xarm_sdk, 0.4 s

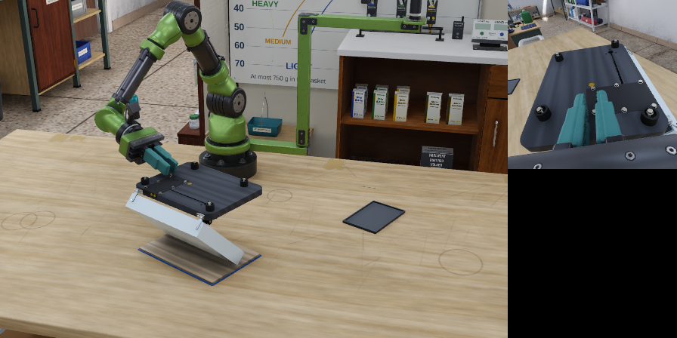R 429 -8 193, 42 85 -33, 90 -43 4, 14. Camera 1824 575 840, -88 -24 -40, -26 97 -1
arm.set_servo_cartesian([429.3, -8.4, 193.0, 172.8, -70.4, 71.4])
arm.set_gripper_position(128)

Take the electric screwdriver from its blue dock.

arm.set_servo_cartesian([426.1, -14.6, 204.8, 172.9, -70.2, 71.3])
